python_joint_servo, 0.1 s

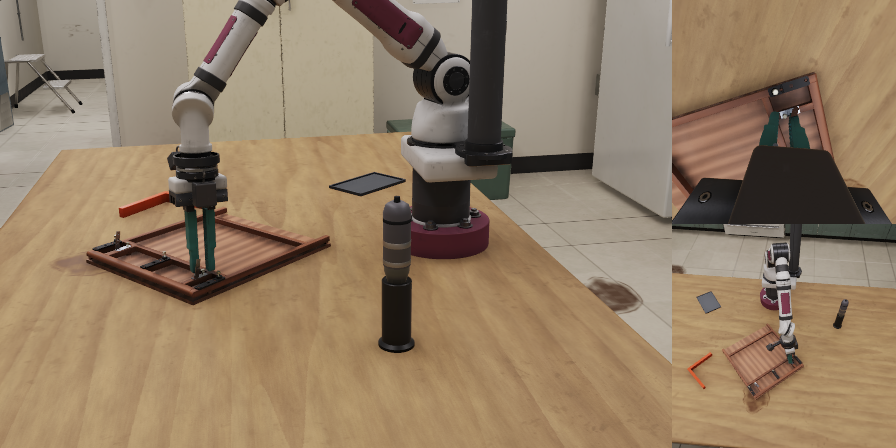R joints -13 44 100 -2 40 -112, 413 117 797, 2 8 -100, 95 32 5, 13. Camera 360 1285 1254, -13 -94 -33, -99 14 -2
arm.servo_j([-0.230, 0.762, 1.742, -0.041, 0.704, -1.963])
arm.gripper.move(0.013)

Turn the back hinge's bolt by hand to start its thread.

arm.servo_j([-0.230, 0.762, 1.742, -0.041, 0.704, -1.962])
arm.gripper.move(0.010)
